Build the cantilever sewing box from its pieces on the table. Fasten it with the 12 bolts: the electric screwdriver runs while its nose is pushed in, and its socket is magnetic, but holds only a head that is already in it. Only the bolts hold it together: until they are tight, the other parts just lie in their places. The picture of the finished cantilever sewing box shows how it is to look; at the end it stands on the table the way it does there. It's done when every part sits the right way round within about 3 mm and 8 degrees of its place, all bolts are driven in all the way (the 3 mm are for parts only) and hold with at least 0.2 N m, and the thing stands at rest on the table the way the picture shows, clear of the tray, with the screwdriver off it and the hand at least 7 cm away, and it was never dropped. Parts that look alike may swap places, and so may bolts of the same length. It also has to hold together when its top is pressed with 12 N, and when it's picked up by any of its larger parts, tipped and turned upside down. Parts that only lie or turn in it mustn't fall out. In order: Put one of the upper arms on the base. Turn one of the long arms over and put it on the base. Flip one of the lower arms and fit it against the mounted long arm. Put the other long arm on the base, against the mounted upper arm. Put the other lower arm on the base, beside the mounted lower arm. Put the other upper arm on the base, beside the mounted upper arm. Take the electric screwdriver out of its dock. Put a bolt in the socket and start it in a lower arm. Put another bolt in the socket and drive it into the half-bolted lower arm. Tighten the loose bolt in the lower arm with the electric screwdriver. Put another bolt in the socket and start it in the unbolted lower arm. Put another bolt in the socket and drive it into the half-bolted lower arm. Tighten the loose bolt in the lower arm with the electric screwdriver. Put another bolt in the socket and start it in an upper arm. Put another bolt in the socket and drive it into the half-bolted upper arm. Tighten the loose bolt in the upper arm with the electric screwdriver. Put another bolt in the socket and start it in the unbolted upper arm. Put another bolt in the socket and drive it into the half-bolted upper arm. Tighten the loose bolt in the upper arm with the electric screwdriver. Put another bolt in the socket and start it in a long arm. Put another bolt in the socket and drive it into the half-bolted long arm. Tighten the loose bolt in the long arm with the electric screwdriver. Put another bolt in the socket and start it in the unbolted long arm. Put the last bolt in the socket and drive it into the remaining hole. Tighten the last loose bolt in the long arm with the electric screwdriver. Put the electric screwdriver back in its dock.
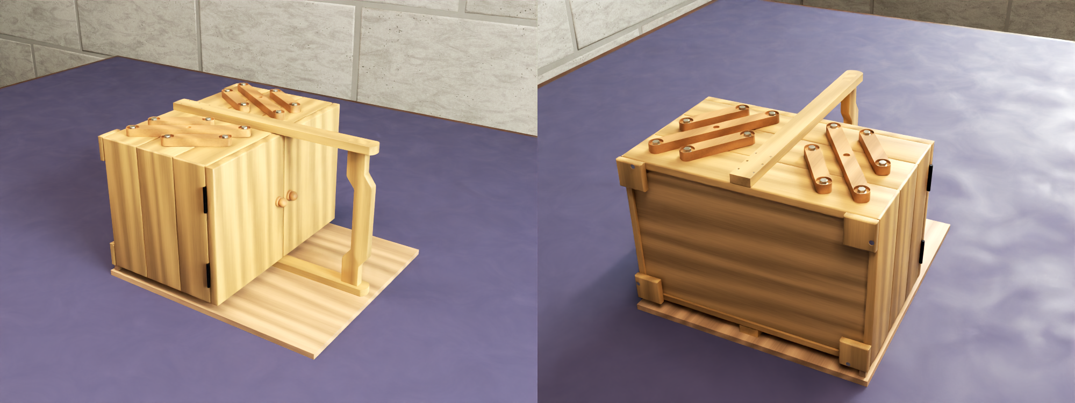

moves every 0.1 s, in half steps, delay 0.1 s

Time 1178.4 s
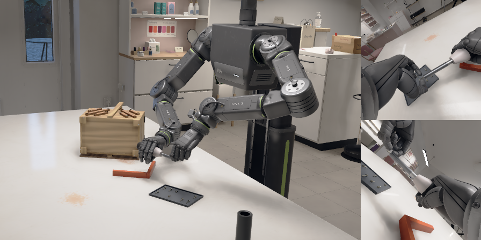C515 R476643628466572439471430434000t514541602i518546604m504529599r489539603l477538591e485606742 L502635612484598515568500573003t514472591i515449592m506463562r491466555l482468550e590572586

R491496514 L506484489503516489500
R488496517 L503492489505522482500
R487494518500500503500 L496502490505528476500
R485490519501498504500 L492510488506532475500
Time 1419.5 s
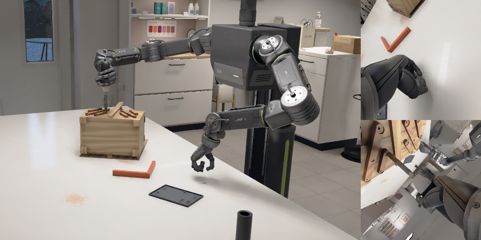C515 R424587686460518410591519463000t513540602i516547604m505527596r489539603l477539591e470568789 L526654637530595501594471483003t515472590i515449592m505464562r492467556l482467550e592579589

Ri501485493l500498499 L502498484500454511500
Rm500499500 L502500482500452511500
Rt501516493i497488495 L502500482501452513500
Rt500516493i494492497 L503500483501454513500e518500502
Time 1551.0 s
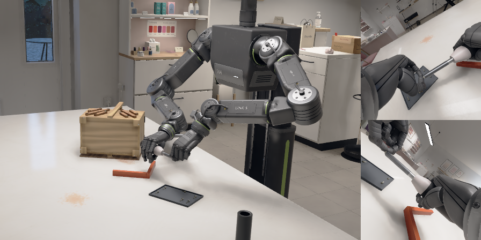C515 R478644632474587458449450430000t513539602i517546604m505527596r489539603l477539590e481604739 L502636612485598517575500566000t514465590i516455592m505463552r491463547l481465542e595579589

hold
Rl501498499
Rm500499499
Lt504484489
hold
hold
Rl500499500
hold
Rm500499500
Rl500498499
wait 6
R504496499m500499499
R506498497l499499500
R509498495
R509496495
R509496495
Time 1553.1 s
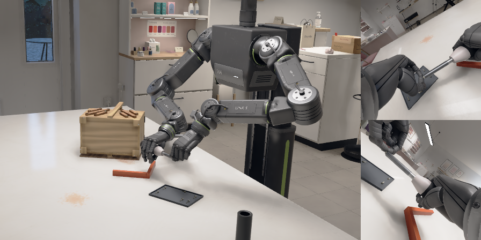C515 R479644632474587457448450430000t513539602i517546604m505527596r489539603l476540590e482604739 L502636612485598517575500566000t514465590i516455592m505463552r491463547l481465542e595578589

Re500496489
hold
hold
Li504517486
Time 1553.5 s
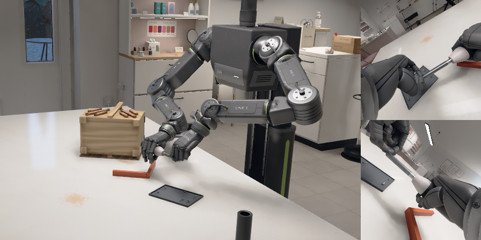C515 R479644631474587457448450430000t513539602i517546604m505527596r489539603l476540590e482603738 L502636612485598517575500566000t514465590i516455592m505463552r491463547l481465542e595578589

hold
hold
Rl500498500
L498498507500502500500
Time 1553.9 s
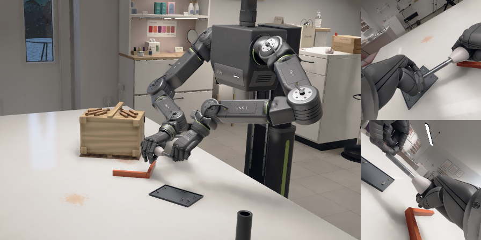C515 R479644631474587457448450430000t513539602i517546604m505527596r489539603l476540591e482603738 L502636612485598517575500566000t514465590i516455592m505463552r491463547l481465542e595578589

R503496503
R501496504l501497499
R500496506
R500496506
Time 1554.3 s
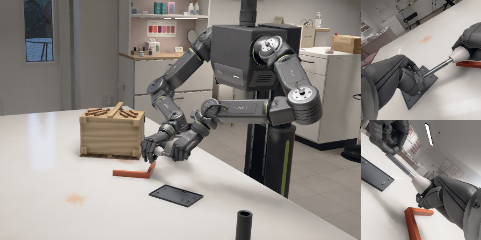C515 R479644632474587457449450430000t513539602i517546604m505527596r489539603l476540591e481603739 L502636612486598517576500565000t514465590i516455592m505463552r491463547l481465542e595578589

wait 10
Rl501497499
hold
hold
Rl501498499
hold
hold
hold
hold
Rl500499500
hold
hold
hold
hold
hold
hold
hold
hold
hold
Lt504484488
hold
hold
hold
Rm501500500
hold
Rm500499500
Rm500498499l501498499
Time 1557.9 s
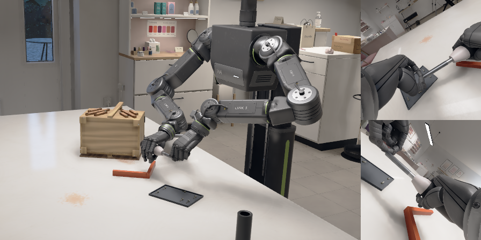C515 R478644632474587458449450430000t513539602i517546604m505527597r489539603l477539590e481603739 L502636612486598517576500565000t514465590i516455592m505463552r491463547l481465542e595578589

hold
Rm500499499
Lt503486491i503514489
Lt501494497i501507496
Rl500499500 Lt500501500i500499500
hold
Lt500502500i500498500
Lt500503500i500497500
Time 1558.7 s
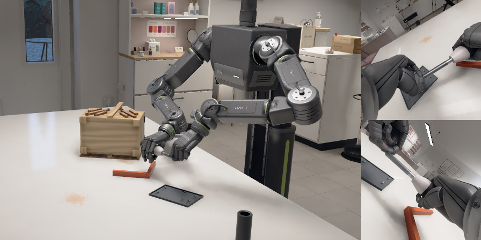C515 R478644632474587458449450430000t513539602i517546604m505527597r489539603l476540591e481603739 L502636612486598517576500565000t514466590i516454592m505463552r491463547l481465542e595578589

Lt500506500i499495500
Li499495500m500501505r500500503l500500501
Li499496500m500500506r500502505l501501504
R500498503 Li500499500m500499506r500502506l500501503
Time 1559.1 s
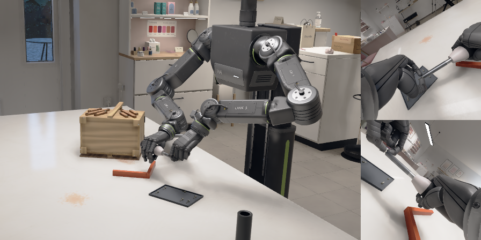C515 R479643632474587458448450430000t513539602i517546604m505527597r489539603l476540591e481603739 L502636612486598517576500565002t514471590i515449592m505463555r491464548l481465543e594579589

Lm500500505r500501503l501501505
Li500501500m500500502r500500502l500500503
Lm500500502r500500502
Lm500500502l500500501
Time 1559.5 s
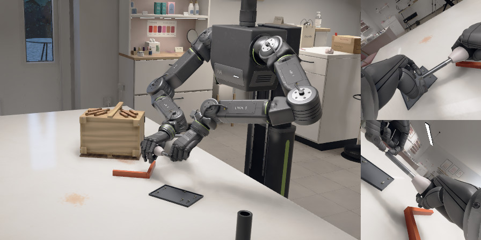C515 R478644632474587458448450430000t513539602i517546604m505527597r489539603l476540591e481603739 L502636612486598517576500565003t514472590i515449592m505463560r491465553l482466548e594579589

Ll500500501
hold
Lr500501501
hold
Ll501501501
Rl501498499
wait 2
Rl500499500
hold
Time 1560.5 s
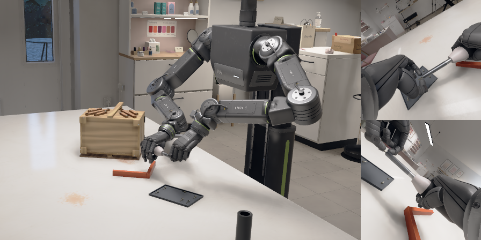C515 R478644632474587458448450430000t513539602i517546604m505527597r489539603l476540590e481603739 L502636612486598517576500565003t514472590i515449592m505463562r491466555l482467550e594579589

hold
hold
Rl500498499
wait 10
Rl499499500
hold
hold
R501496504 L501496501
R500496506 L503492500
R498496507 L506486497499500501500
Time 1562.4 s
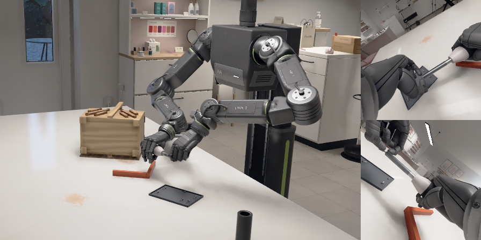C515 R478644632474587458448450430000t513539602i517546604m505527597r489539603l476540591e481603739 L502636612486598517576500565003t514472590i515449592m505463562r491466555l482467550e595578589

R495498510 L509480492498504504500
R494498511 L512480486495508510500
R491498514 L510486479493514515500
R490496518 L508496479491520522500
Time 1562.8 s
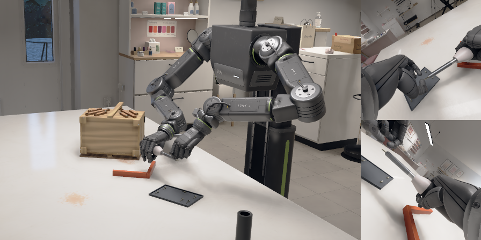C515 R477644633474587458449450430000t513539602i517546604m505527597r489539603l476540591e481603740 L503633610482597515578505562003t514472590i515449592m505463562r491466555l482467550e598575588

R485492519500498503500 L505506476488526525500
R484484521500496506500 L505514476487530527500
R481474521501492513500e475478521 L502518476485534528500
R475462523502486520500l500498499 L503520477484536526500
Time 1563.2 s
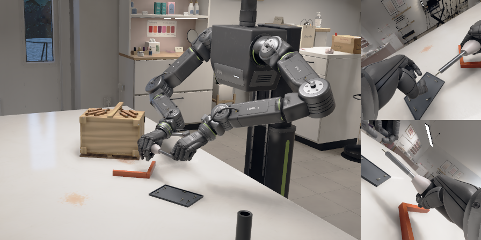C515 R475642636472586457451449429000t513539602i517546604m505527597r489539603l476540591e479602744 L503634605470595512585520549003t514472590i515449592m505463562r491466555l482467550e604572589

R474448525502480528500 L503520477484536524500
R468436527503476535500 L503520477482538519500
R467430529503474538500l500499500 L502520479481540518500
R465428527505472540500e458440540 L503522477481542515500
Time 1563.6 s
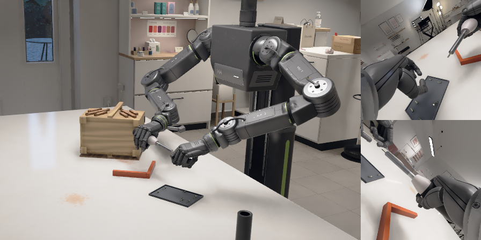C515 R469633640462581455470443423000t513539602i517546604m505527597r489539603l476540590e473595749 L503638601461592511590535527003t514472590i515449592m505463562r491466555l482467550e607572589

R464428529505472540500 L501520477481542512500
R464428529503472541500 L502520476481542509500
R465428530503472541500e466436543 L502518476480542505500
R462428530505472540500 L502518479482542504500
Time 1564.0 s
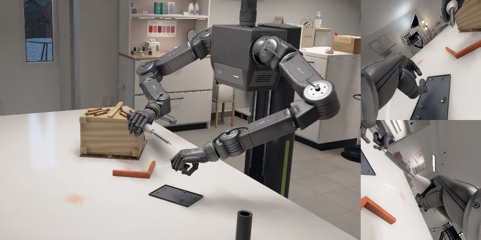C515 R463621644452572449497441419000t513539602i517546604m505527597r489539603l476540591e467585756 L503641597458590511591542501003t514472590i515449592m505463562r491466555l482467550e607575590

R462428530505472540500 L499516479482542501500
R462428530505472540500 L499516479482542498500
R462428530505472540500 L498516477482542495500
R462428530503472541500 L499516479482542492500
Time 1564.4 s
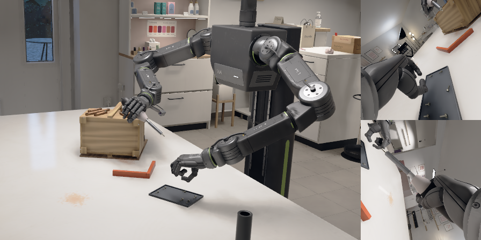C515 R456609648445561443523445420000t513539602i517546604m505527597r489539603l476540591e463575764 L502645593461591511588540475003t514472590i515449592m505463562r491466555l482467550e602575589

R462428530503472541500 L499516479482542490500
R461428531505472540500 L499514479482542487500
R462430533505472540500 L499514479482542484500
R459432533505472540500t500517492 L496514479482540481500
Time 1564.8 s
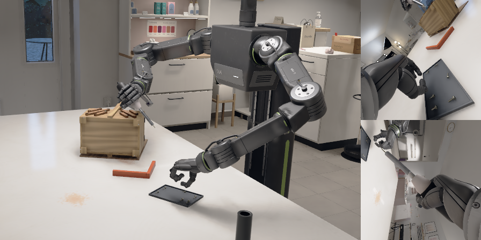C515 R450598652442549435547455424000t513539602i517546604m505527597r489539603l476540591e462567771 L502648590470595510581531450003t514472590i515449592m505463562r491466555l482467550e595576588

R455440534505470540500 L496514479484540480500
R451450538505470540500 L496514479484538477500
R442462544505472540500e526552530 L496514482484536474500
R435472551503472541500 L496514482484534474500
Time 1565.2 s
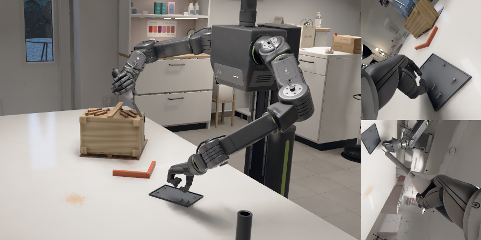C515 R442588657444537426568470434000t513540602i517546604m505527597r489539603l476540591e464569778 L502651586483598507571517431003t514472590i515449592m505463562r491466555l482467550e585576587

R429480553505474540500e522554512 L498512483485532476500
R429484553503474541500 L498508486486528477500
R431482549503472541500 L499506490489520483500
R432480548502472540500 L499504493493514487500
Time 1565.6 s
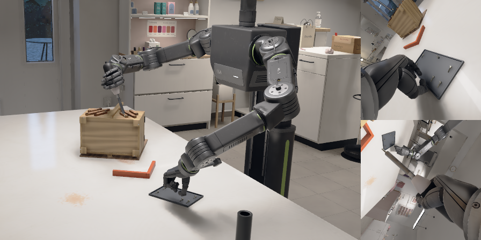C515 R431585665449526418583490445000t513540602i517546604m505527597r489539603l476540591e468576779 L502653583497600501560503420003t514472590i515449592m505463562r491466555l482467550e576576588

R434480546503472538500
R437482544503474535500
R447488537503478530500
R460496527504484524500
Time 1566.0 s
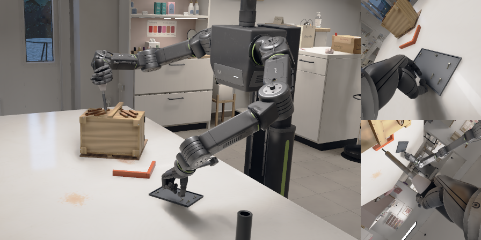C515 R420583672457518411590508458000t513540602i517546604m505527597r489539603l476540591e466576776 L502653582500600500557500418003t514472590i515449592m505463562r491466555l482467550e573576588

R475502518501490516500
R487504510501496510500
hold
R500500503501500501500
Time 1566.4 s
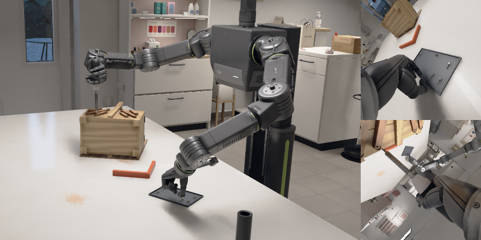C515 R417583675460515410591515462000t513540602i517546604m505527597r489539603l476540591e466575774 L502653582500600500557500418003t514472590i515449592m505463562r491466555l482467550e573576588

hold
Rt500516493
hold
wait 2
Ri500485493
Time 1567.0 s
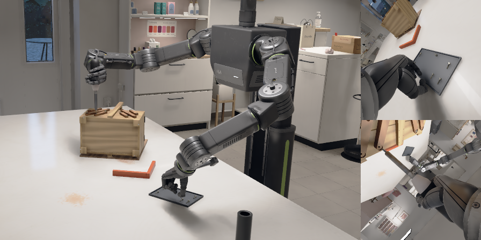C515 R416583675460515410591515462000t513539602i517546604m505527597r489539603l476540591e466575774 L502653582500600500557500418003t514472590i515449592m505463562r491466555l482467550e573576588

hold
hold
Rt500518492i501486494
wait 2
Rt500517492
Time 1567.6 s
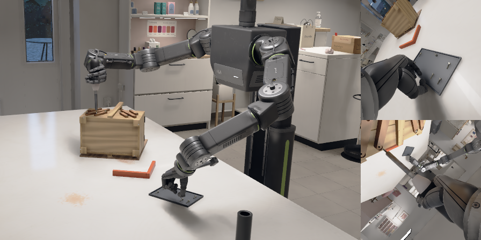C515 R416583675460515410591515462000t513539602i514547604m505527597r489539603l476540591e465575774 L502653582500600500557500418003t514472590i515449592m505463562r491466555l482467550e573576588

hold
Rl500499500
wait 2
Rl500498500
hold
Rm500499500
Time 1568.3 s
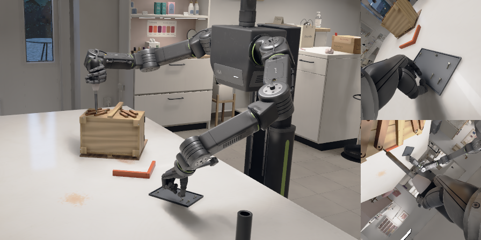C515 R416583675460515410591515462000t513539602i514547604m505527597r489539603l475540591e465575774 L502653582500600500557500418003t514472590i515449592m505463562r491466555l482467550e573576588

hold
hold
Rt499517492m500500499
hold
hold
Rl500497499
Ri503485493
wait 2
Ri500486494
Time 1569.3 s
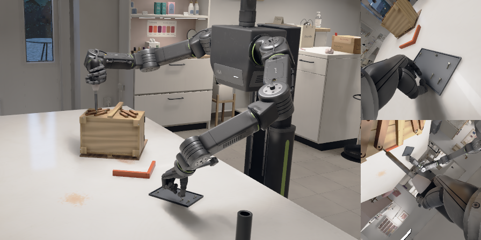C515 R416583675460515410591515462000t513540602i517546604m505528596r489539603l476540591e466575774 L502653582500600500557500418003t514472590i515449592m505463562r491466555l482467550e573576588

hold
Rl500497499
Rm500500501
Rt499516493l500497499
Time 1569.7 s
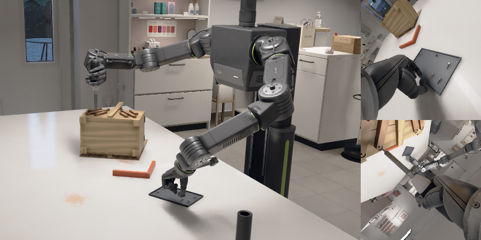C515 R416583675460515410591515462000t513540601i520545603m505528597r489539603l476540591e466575774 L502653582500600500557500418003t514472590i515449592m505463562r491466555l482467550e573576588

hold
Rm500499500l500497499
Rm500499499
Rl501497499
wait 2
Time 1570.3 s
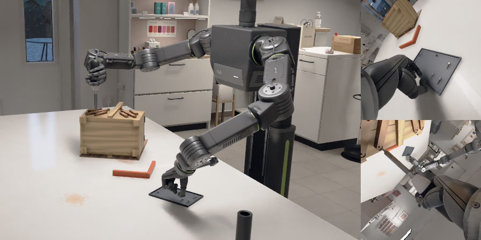C515 R416583675460515410591515462000t514540602i520545603m505527597r489539603l477540591e466575774 L502653582500600500557500418003t514472590i515449592m505463562r491466555l482467550e573576588

hold
Rl501497499
hold
hold
Ri496486494
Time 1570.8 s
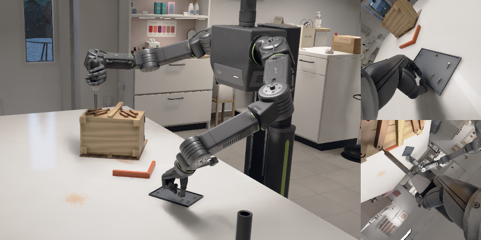C515 R416583675460515410591515462000t514539602i520545604m505527597r489539603l477540591e466575774 L502653582500600500557500418003t514472590i515449592m505463562r491466555l482467550e573576588

Rt499516493
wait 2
Rl501497499
hold
Rt500517492
Ri496486493l502497499
hold
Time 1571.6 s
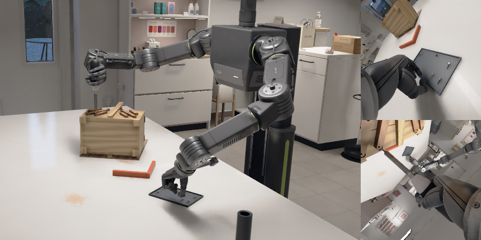C515 R416583675460515410591515462000t514539602i520545604m505527597r489539603l477539591e466575774 L502653582500600500557500418003t514472590i515449592m505463562r491466555l482467550e573576588

Rt499516493i495485493
hold
Rt500517493
Ri496487494
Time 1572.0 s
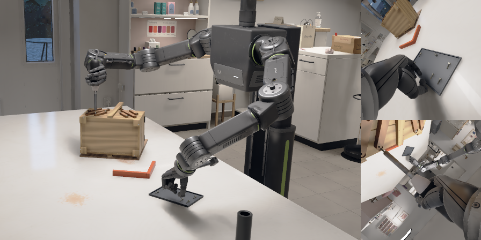C515 R416583675460515410591515462000t514539602i520544603m505527596r489539603l478539591e466575774 L502653582500600500557500418003t514472590i515449592m505463562r491466555l482467550e573576588

hold
hold
Rt501518492i500488495
hold
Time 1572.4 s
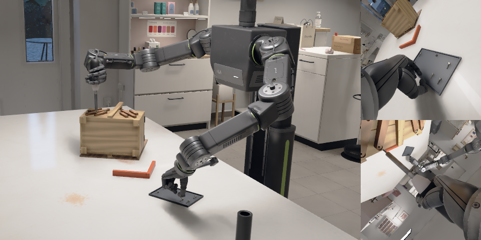C515 R416583675460515410591515462000t513539602i516545604m505527597r489539603l477538591e466575774 L502653582500600500557500418003t514472590i515449592m505463562r491466555l482467550e573576588

Rl502499499
Ri499486494
hold
Ri500487494m500499499
